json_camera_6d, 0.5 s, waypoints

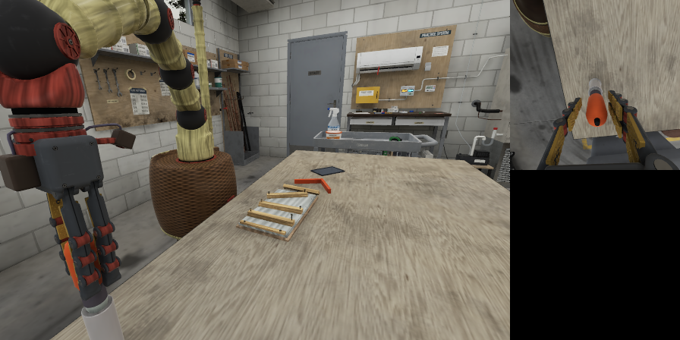R -231 133 314, 2 97 26, 87 11 -48, 56. Base. Camera 1141, -3 -95 -29
{"arm": {"position": [-0.231, 0.133, 0.314], "rotation": [0.489, -0.237, 0.840, 0.872, 0.112, -0.476], "gripper": 0.056}, "base": [0.000, 0.000, 0.000]}

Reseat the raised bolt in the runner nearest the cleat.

{"arm": {"position": [-0.235, 0.023, 0.279], "rotation": [0.488, -0.239, 0.839, 0.872, 0.115, -0.475], "gripper": 0.070}, "base": [0.000, 0.000, 0.000]}
